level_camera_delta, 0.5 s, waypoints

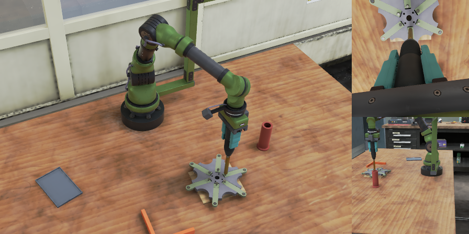R 200 1090 1080, 0 100 0, -45 0 89, 36. Camera 1290, 2 68 74, 100 -3 0

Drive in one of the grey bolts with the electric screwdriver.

R500506500500500500490
